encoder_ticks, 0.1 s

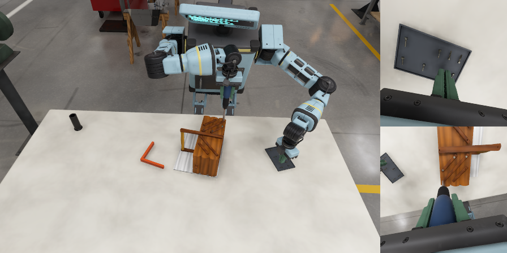R joints 127 10 -82 108 106 -96 100, 352 25 1084, 0 0 -100, 0 -100 0, 34. L joints 83 54 -77 96 71 -80 156, 493 326 793, 0 0 -100, 91 42 0, 2. Torso joints 435. Base. Camera 1283 -98 1823, -70 -4 -71, -5 100 0
3496,2163,1120,3282,3258,961,3187,34,2991,2661,1177,3138,2856,1135,3823,2,435,0,0,2048

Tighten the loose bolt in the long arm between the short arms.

3492,2164,1115,3286,3251,965,3188,1,2991,2661,1177,3137,2856,1135,3823,0,434,0,0,2048
